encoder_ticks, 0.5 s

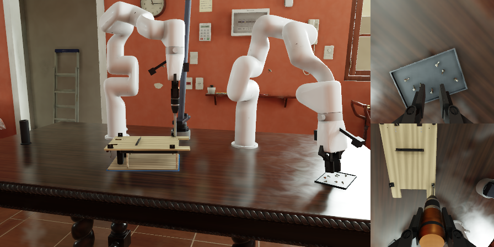R joints 8 -9 47 116 6 70 128, 297 49 271, 1 0 -100, -97 -25 -1, 34. L joints -62 15 21 136 -15 21 13, 426 637 51, 13 11 -99, 67 -74 0, 26. Camera 1505 368 386, -96 -22 -19, -22 97 1
2140,1947,2586,3370,2118,2842,3510,34,1340,2221,2288,3591,1879,2286,2199,26

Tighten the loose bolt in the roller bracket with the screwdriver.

2140,1948,2586,3379,2119,2833,3509,24,1340,2221,2288,3591,1879,2286,2199,26
